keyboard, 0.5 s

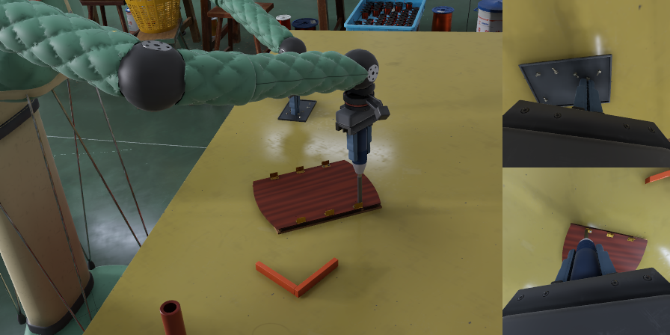R 194 723 1169, 2 100 -4, -76 -1 -65, 36. L 69 879 1712, 0 100 0, -63 -1 -78, 2. Camera 1655, -5 54 84, 100 9 0

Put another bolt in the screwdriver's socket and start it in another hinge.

R> f4 s1 x36 L> x1
